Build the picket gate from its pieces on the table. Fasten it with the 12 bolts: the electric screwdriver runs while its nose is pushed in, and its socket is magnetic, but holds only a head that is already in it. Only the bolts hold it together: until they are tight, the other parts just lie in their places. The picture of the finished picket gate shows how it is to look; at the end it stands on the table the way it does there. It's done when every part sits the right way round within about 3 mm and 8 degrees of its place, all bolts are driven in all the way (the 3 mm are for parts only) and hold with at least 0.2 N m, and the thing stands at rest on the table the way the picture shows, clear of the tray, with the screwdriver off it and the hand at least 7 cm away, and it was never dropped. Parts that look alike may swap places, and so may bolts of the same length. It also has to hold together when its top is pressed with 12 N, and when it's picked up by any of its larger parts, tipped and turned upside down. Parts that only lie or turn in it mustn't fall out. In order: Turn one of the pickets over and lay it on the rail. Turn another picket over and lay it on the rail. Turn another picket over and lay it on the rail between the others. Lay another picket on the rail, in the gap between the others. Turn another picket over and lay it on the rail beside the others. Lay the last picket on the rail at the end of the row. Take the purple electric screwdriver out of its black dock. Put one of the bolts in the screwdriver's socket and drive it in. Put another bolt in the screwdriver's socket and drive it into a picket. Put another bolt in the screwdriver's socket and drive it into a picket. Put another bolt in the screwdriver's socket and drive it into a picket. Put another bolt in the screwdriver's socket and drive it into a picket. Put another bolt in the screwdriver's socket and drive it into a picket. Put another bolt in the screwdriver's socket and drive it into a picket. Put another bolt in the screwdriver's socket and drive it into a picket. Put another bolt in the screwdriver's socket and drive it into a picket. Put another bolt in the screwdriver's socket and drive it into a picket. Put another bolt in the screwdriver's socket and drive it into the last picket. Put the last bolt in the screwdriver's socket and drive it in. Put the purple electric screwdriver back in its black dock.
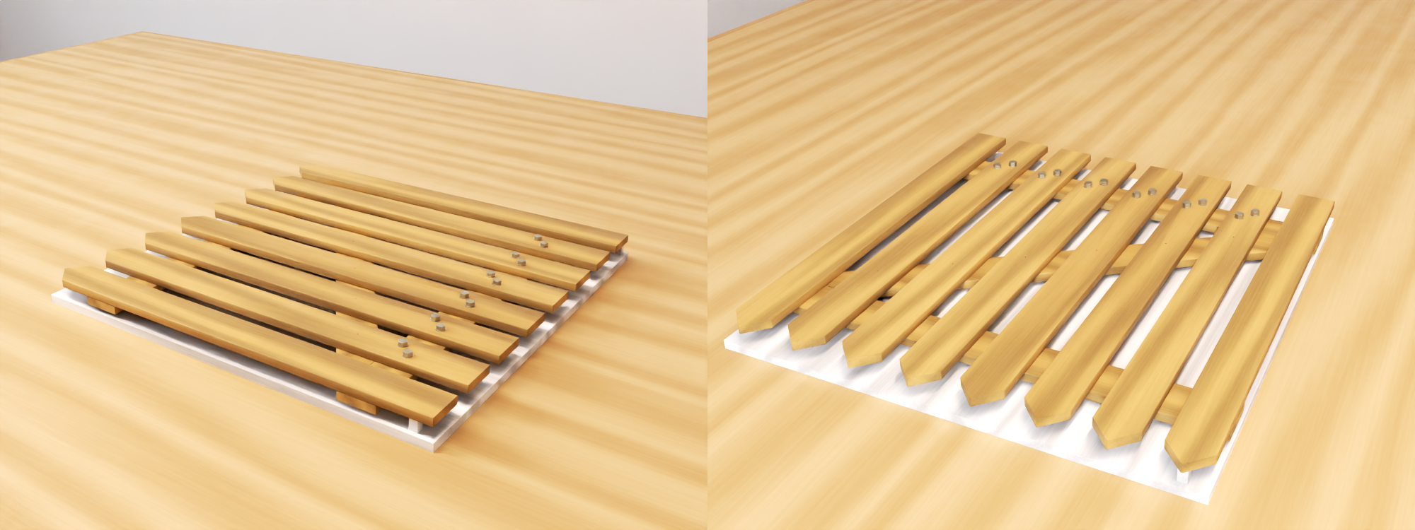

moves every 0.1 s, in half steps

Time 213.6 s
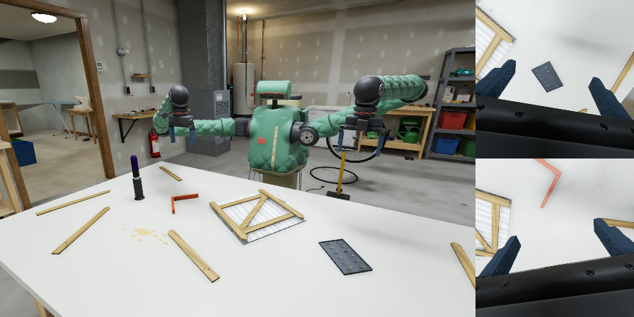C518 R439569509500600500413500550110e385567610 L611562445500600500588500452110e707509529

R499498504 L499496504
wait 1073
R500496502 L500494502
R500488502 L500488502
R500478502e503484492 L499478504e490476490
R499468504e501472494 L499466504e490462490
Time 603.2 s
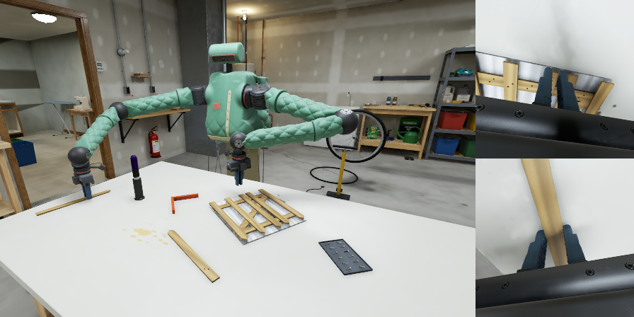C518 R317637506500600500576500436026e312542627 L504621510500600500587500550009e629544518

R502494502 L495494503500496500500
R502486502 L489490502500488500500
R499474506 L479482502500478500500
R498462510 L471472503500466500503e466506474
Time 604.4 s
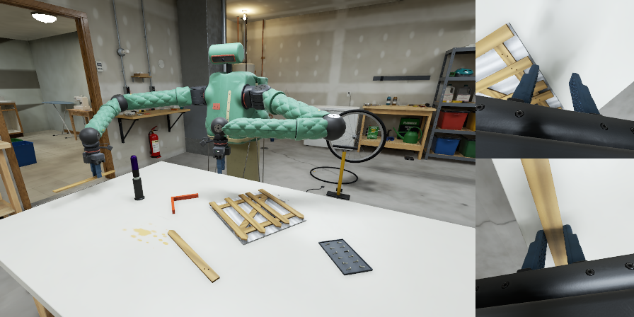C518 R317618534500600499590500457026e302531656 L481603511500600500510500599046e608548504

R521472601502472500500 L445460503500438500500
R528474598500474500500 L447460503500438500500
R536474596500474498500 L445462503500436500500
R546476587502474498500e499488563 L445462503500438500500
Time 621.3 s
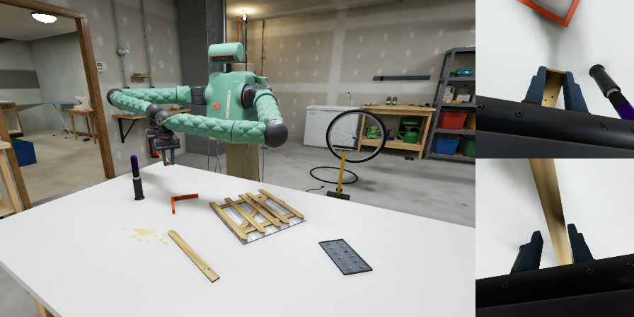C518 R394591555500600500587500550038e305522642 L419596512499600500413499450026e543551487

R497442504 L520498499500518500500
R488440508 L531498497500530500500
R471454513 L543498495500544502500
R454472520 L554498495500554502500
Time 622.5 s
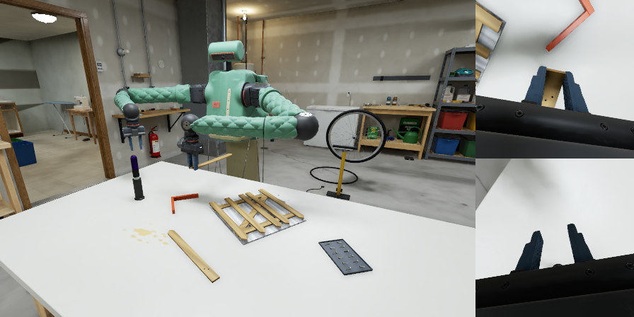C518 R355594569500600500587500550038e300522681 L450600508499600501423499563026e575544490

R460528517 L558514494500562500500
R476518512 L560516494500562500500
R489508506 L558518496500562500500
L556518494500562500500
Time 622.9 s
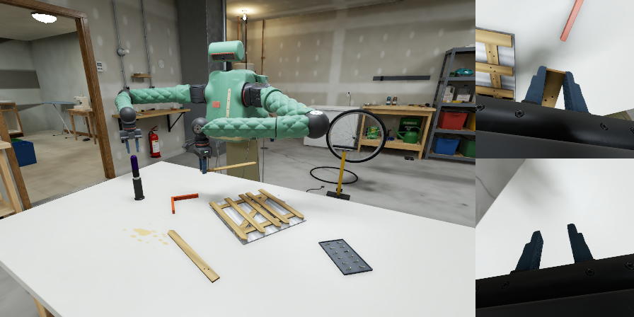C518 R350597571500600500587500550038e301524686 L462605507499600501459499591026e587543494

R502496500 L556520494500564500500
L556522495500564500500
L556524495500566500500
R502496500 L556526494500564500500
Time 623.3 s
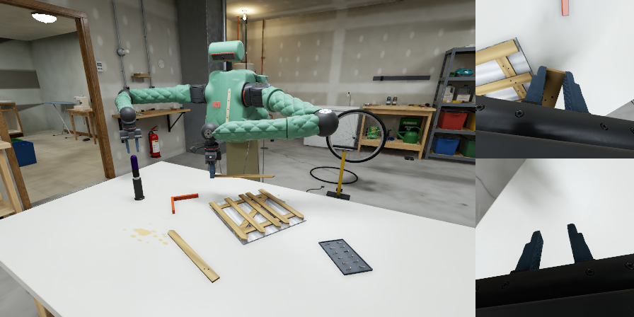C518 R350597571500600500587500550038e301524686 L474610506500600501506499600026e598542498

L556526494500564500500
L554526495498564500500
L552528495498564500500
L550530494500564500500e534494514
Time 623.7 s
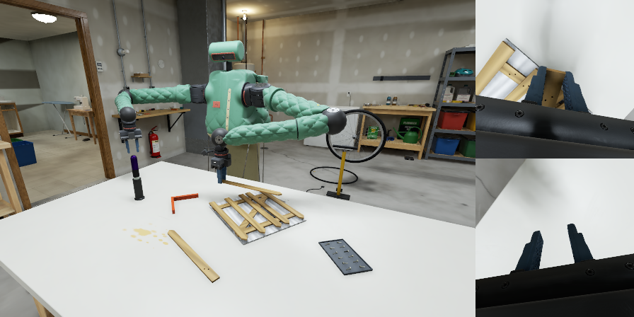C518 R350597571500600500587500550038e301524686 L485616505500600500551500586026e608541503

Re498496486 L550530494500564500500
L547530496500562500500
L541530497500552500500
L533538498500540500500
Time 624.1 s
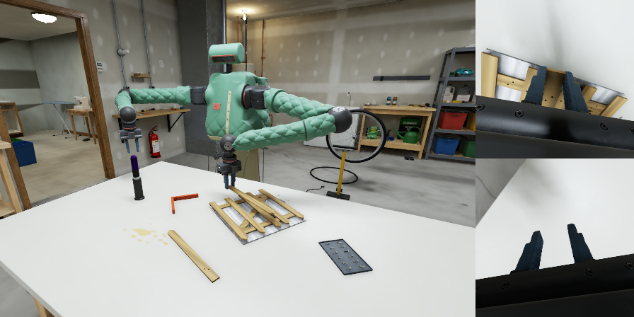C518 R350597571500600500587500550038e300523686 L494624504500600501581499558026e617540508

L523536498500526500500
L510528500500514500500e494504497
L506522501
L502512500
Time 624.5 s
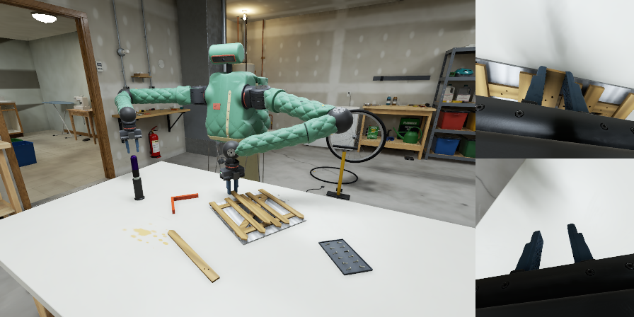C518 R350597571500600500587500550038e300523686 L497630504500600501587499550026e618541509

L502506502
hold
hold
hold
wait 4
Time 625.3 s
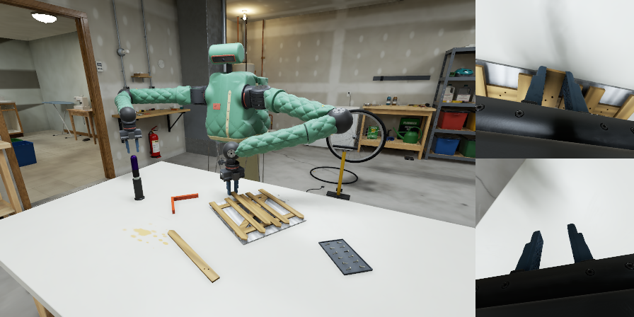C518 R350597571500600500587500550038e300523686 L497631504500600501586499550026e618542509

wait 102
L500500500
L500502500
L500506500
L500506500
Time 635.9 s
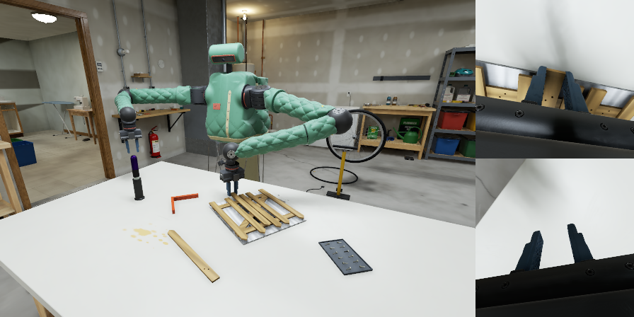C518 R350597571500600500587500550038e300523686 L496632504500600501586499550026e618542509

L502506500
L502504500
L502504500
L500504502
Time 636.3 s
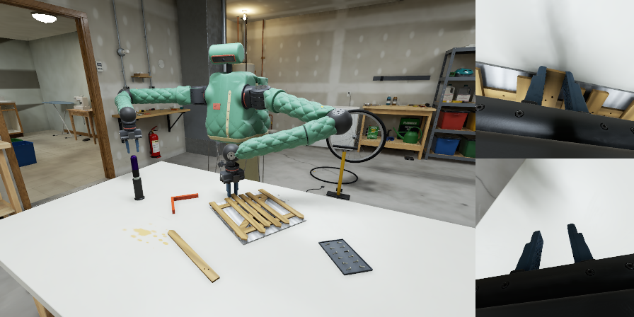C518 R350597571500600500587500550038e300523686 L497633503500600501586499550026e617543508

L500504502
L500502502
L502502502
L502498502500500500500
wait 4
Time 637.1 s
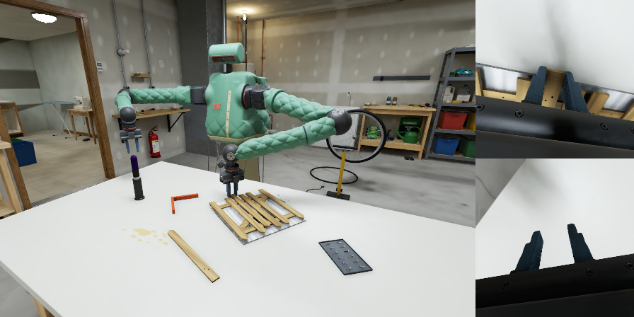C518 R350597571500600500587500550038e300523686 L496634504501600500586499550026e617543508

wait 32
L502498500500500500515
L502498500500500502512
hold
hold
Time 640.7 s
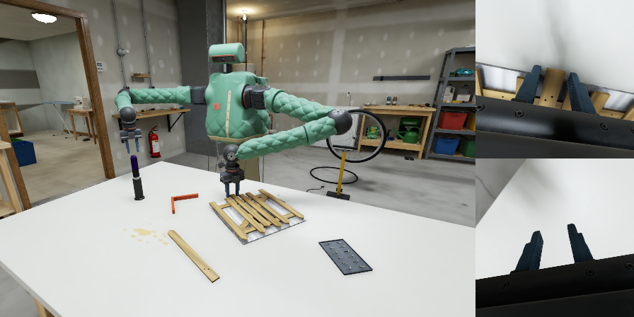C518 R350597571500600500587500550038e300523686 L497634503500600500586500550038e617543509

hold
L497496506
L496496510
L493498515
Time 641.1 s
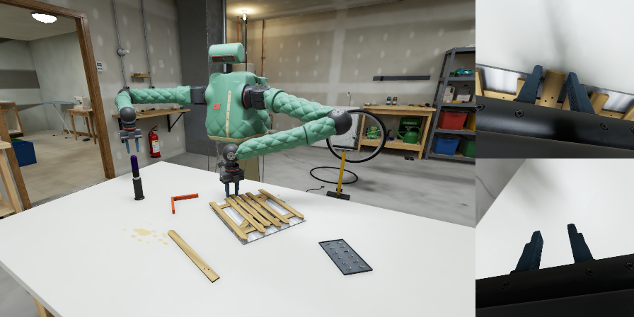C518 R350597571500600500587500550038e300523686 L496634504500600500586500550038e617543508

L490498523
L490496523
L493496517
L496498510
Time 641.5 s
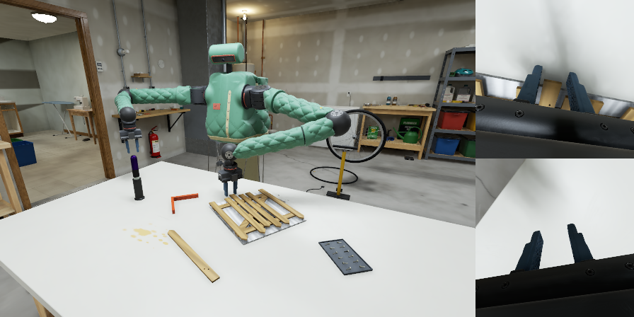C518 R350597571500600500587500550038e300523686 L494634508500600500586500550038e615544508

hold
L500498502
L500498502500500500472
hold
hold
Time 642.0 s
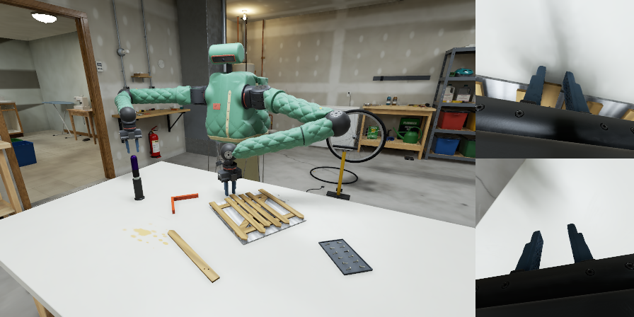C518 R350597571500600500587500550038e300523686 L494634508500600500586500550017e615544507

hold
hold
L504498499
L505498495
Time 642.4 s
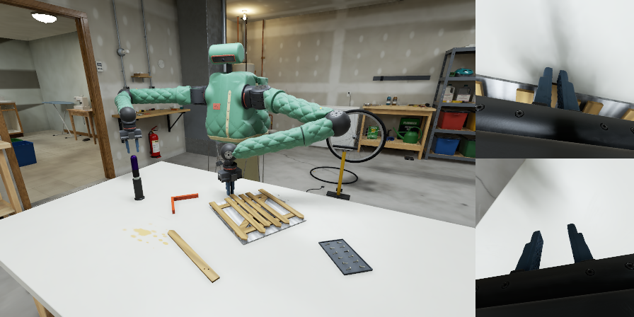C518 R350597571500600500587500550038e300523686 L494634508500600500586500550010e615544507

L508496489
L511496486
L513498484
L511498484
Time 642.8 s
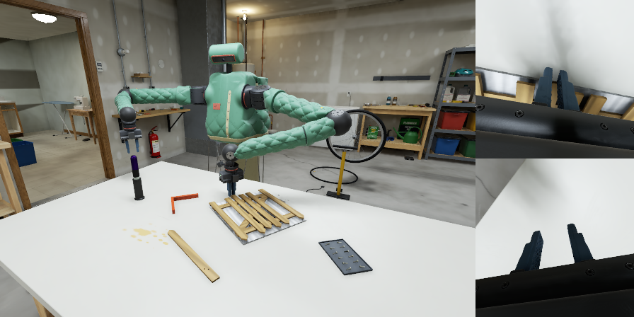C518 R350597571500600500587500550038e300523686 L496634505500600500586500550010e617544508

L508498487
L508498491
L505498495
hold
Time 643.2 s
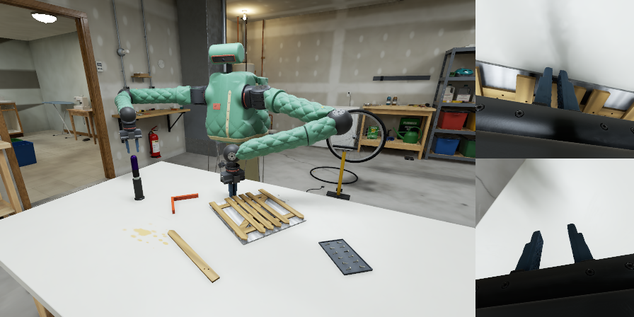C518 R350597571500600500587500550038e300523686 L497634503500600500586500550010e618543509

L500498500
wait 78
L502496502
hold
L499492504
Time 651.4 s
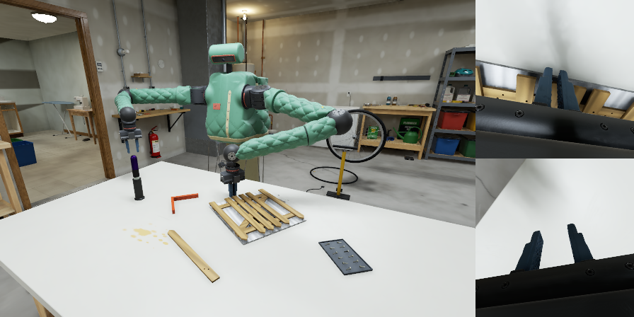C518 R350597571500600500587500550038e301523686 L497634503500600500586500550010e618543509

L497482508
L496470510
L499454506
L500442502
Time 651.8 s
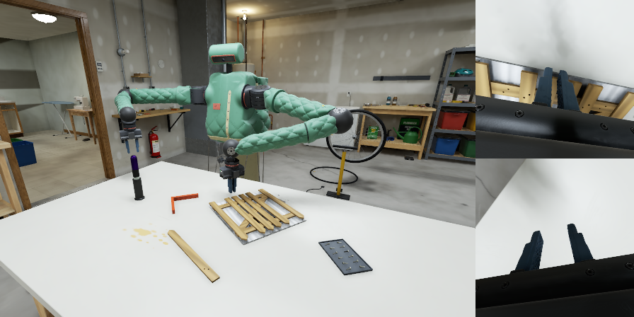C518 R350597571500600500587500550038e300523686 L496626504500600500586500550010e618541509

L502438498
L505442495e501476496
L505456495
L505470497
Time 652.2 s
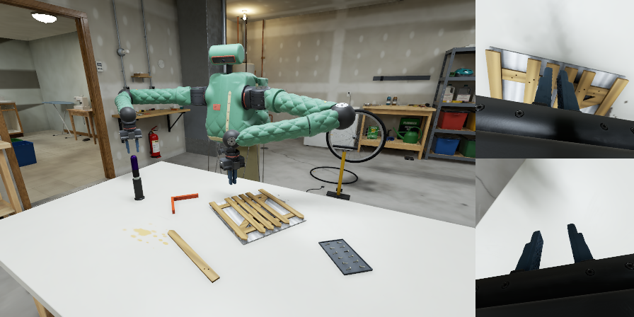C518 R350597571500600500587500550038e300524686 L497616503500600500586500550010e620537510

L502484498
hold
hold
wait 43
B500501500
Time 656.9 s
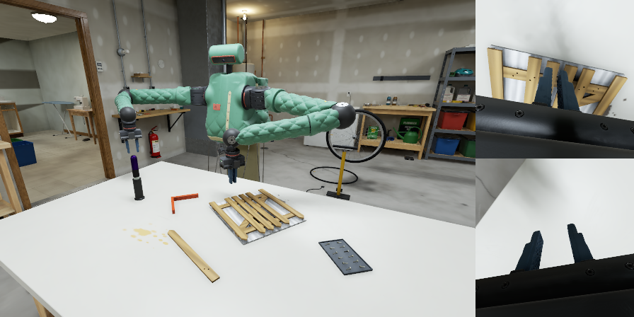C518 R350597571500600500587500550038e300524686 L497615503500600500586500550010e621536510

B500506500
B500513500
B500520500
B500527500
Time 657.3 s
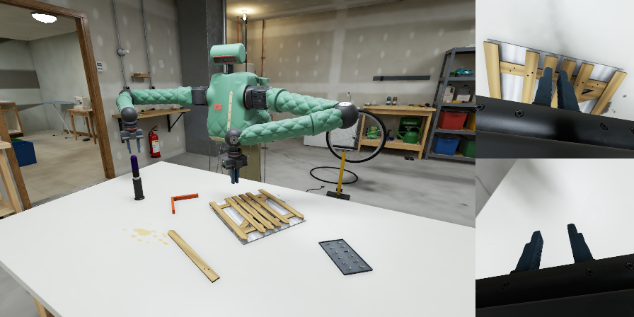C518 R354597569500600500587500550038e305524683 L501615500500600500586500550010e625536507

B500534500
B500540500
B500546501
B500551501
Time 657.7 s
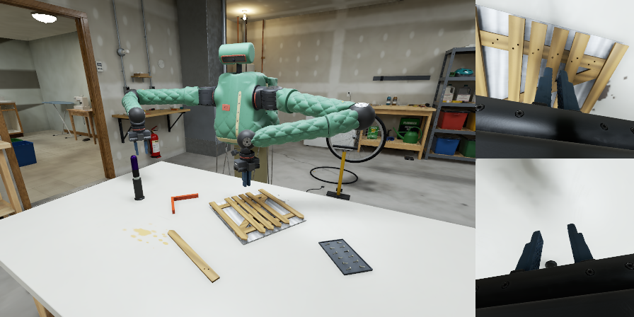C518 R368597560500600500586500550038e319524675 L516615492500600500586500550010e640536499

B500556501
B500559500
B500563501
B500564501
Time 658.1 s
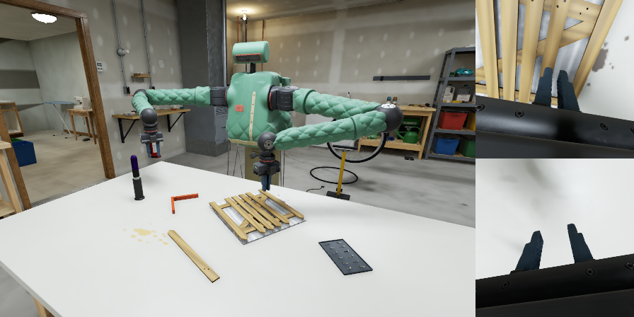C518 R390597548500600500586500550038e341524663 L538615480500600500586500551010e661536487

B500566501
B500565500
B500565501
B500564501
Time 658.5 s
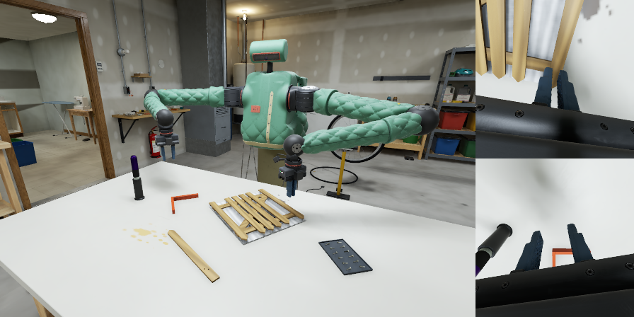C518 R415597534500600500586500550038e365524649 L562615466500600500586500551010e686536474

B500563501
B500559500
B500554500
B500550501
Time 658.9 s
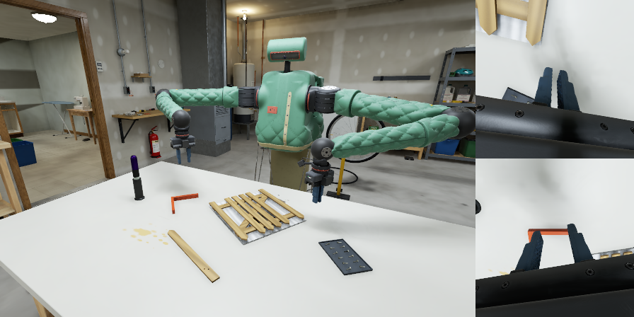C518 R438597521500600500586500551038e387524637 L585615454500600500586500551010e708536462

B500547501
B500540500
B500533500
B500526500
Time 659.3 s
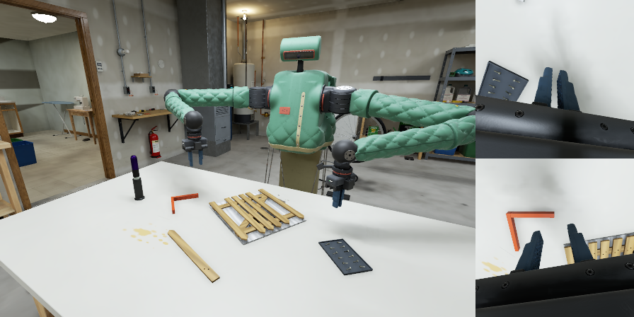C518 R452597513500600500586500551038e402524628 L599615446500600500586500551010e724536454

B500519500
B500513500
hold
hold
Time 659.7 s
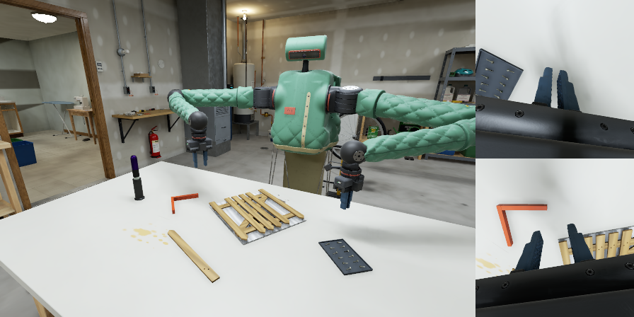C518 R458597510500600500586500551038e407524625 L605615443500600500586500551010e729536451

hold
hold
hold
hold
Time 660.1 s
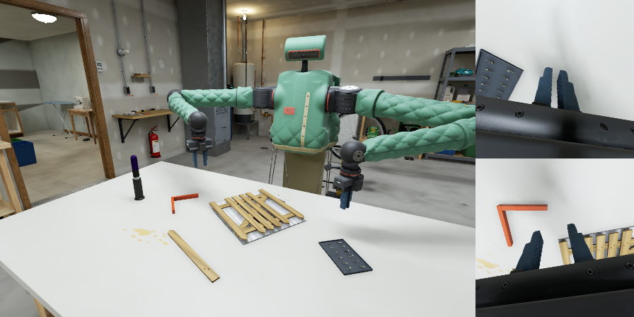C518 R457597510500600500586500551038e407524625 L605615443500600500586500551010e729536451

hold
hold
hold
hold
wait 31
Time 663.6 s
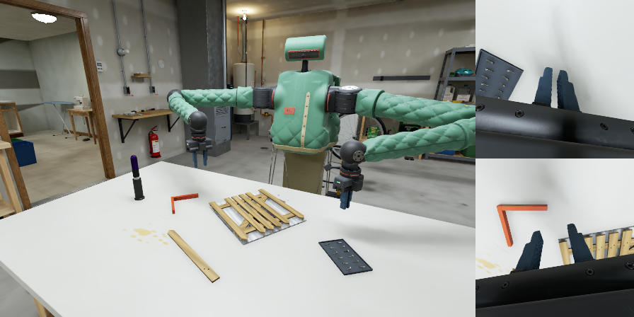C518 R457597510500600500586500551038e407524625 L605615443500600500586500551010e729536451

R506494499499502496500 L494496499
R511488496495506491500 L483494495
R522480492491514482500 L461490489500498500500
R533472487487522471508 L440486485500498500504
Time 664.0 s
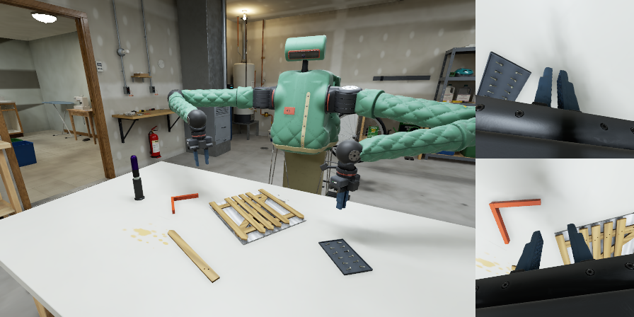C518 R461595509509599495589494544038e407524627 L599614441500600500586500551010e725537448

R544464483485526461500 L422482480500496500500
R552456479484532453500 L407478474500496500512
R557452475485534449500 L399480472500496500500
R559450474485532447500 L397482474498496500511e391504450
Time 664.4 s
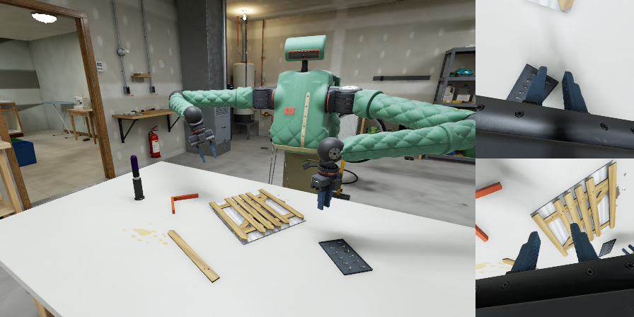C518 R472586504539590479591466525046e408526633 L579611435500600501584499554034e707539438

R561448474488532443500 L397484472498496500500
R561450474492530442500 L398484470
R561454474494526442500 L399492472500496502500
R564454473494524440500 L397492472500496502500
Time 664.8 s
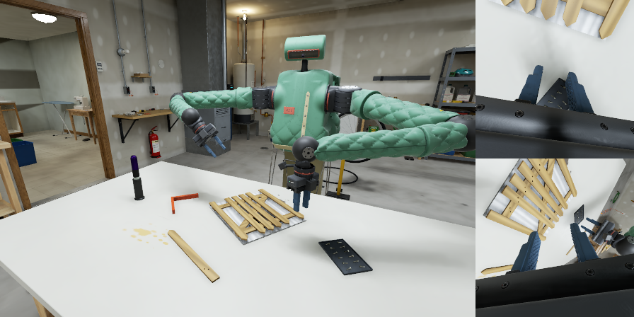C518 R485577498566566464573433511046e409528637 L557608429500600501583499556036e685539430

R561456474498522439500e500524490 L402496471500496500500
R563454475501520437500 L398496470500496502505e386504480
R563456475501516437500 L398500470498496502500
R565460475501512435500 L398502470498496502500
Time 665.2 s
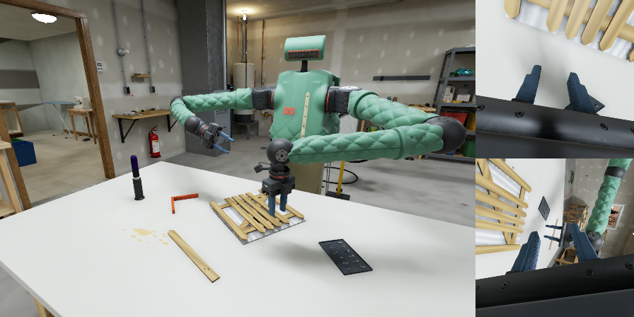C518 R497568493583532455537407502046e409534636 L534609422501600500581499559041e663540426

R561466476502510440500 L397506472
R552470479503508448500 L397510472500496502497
R541476485501504460500 L399514472
R530484491501502472500 L400516470498496500500
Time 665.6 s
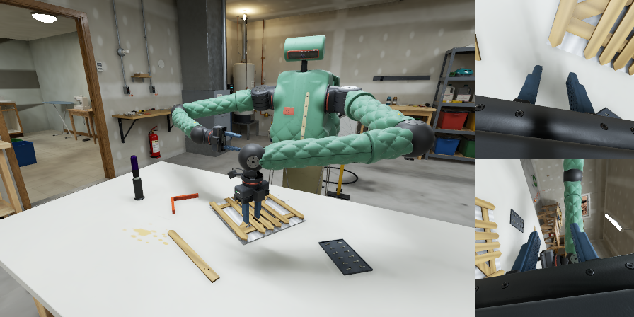C518 R507563488587504451504400499046e410546631 L512612416500600501580499561038e641542426

R517490497500502486500 L402518469498496500500
R508494499499500494500 L400518468498496502500
L400522470498496502500
L402524471498496502500
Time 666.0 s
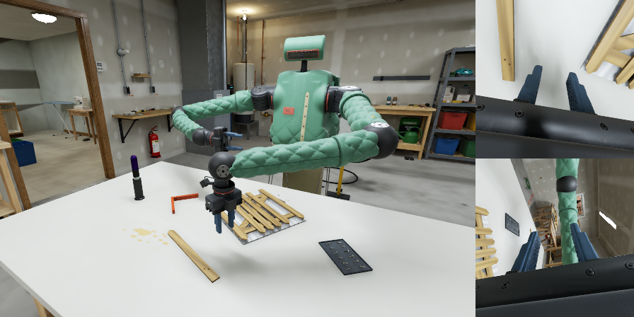C518 R508563488587500451499400499046e410550630 L490617409501600501578499563038e617545430

L405526473498496502500
L411526474498496502500
L423528478500496502500
L440528481
